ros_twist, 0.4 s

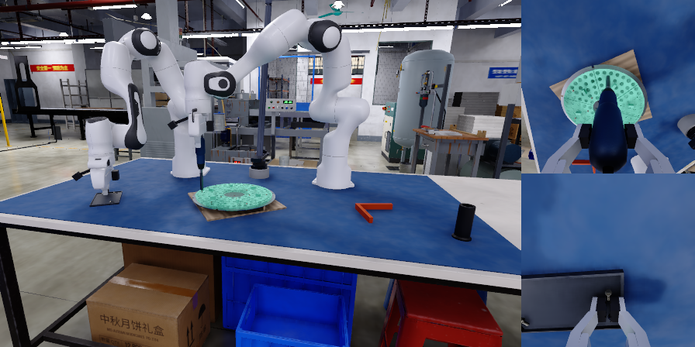R 445 -520 17, 0 0 -100, -88 -48 0, 4. L 404 -131 219, 0 1 -100, -97 -25 -1, 36. Camera 1406 326 380, -95 -21 -24, -22 97 1

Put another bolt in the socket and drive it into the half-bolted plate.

right_twist: {linear: {x: 0.000, y: 0.001, z: -0.002}, angular: {x: 0.00, y: 0.00, z: 0.00}}
right_gripper: {position: 0.007}
left_twist: {linear: {x: 0.000, y: 0.000, z: 0.000}, angular: {x: 0.00, y: 0.00, z: 0.00}}
left_gripper: {position: 0.027}
